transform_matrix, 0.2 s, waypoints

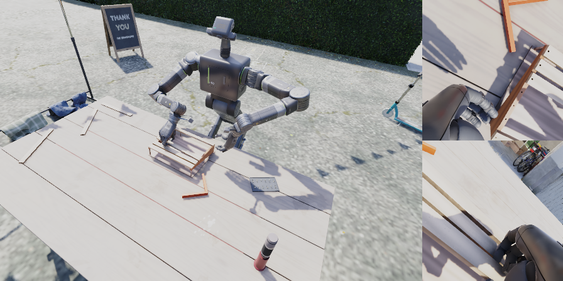R 508 -76 72, 5 -9 -99, 100 3 5, 14, tips 17 26 106, 18 64 108, 6 44 71, -10 41 63, -21 40 57. L 407 198 151, -20 -86 -47, -34 -39 85, 44, tips 15 -17 124, 21 -76 125, 4 -76 125, -13 -77 121, -28 -79 109. Base. Camera 1248 607 948, -67 -36 -65, -51 86 5
right matrix: -0.027 0.998 0.055 0.508 0.996 0.031 -0.088 -0.076 -0.089 0.052 -0.995 0.072; gripper: 0.014; thumb: 0.017 0.026 0.106; index: 0.018 0.064 0.108; middle: 0.006 0.044 0.071; ring: -0.010 0.041 0.063; little: -0.021 0.040 0.057
left matrix: 0.917 -0.344 -0.200 0.407 -0.334 -0.392 -0.857 0.198 0.216 0.853 -0.474 0.151; gripper: 0.044; thumb: 0.015 -0.017 0.124; index: 0.021 -0.076 0.125; middle: 0.004 -0.076 0.125; ring: -0.013 -0.077 0.121; little: -0.028 -0.079 0.109
base: 0.000 0.000 0.000

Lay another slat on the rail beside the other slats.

right matrix: -0.026 0.998 0.055 0.508 0.996 0.031 -0.087 -0.077 -0.089 0.052 -0.995 0.072; gripper: 0.016; thumb: 0.017 0.024 0.106; index: 0.018 0.066 0.108
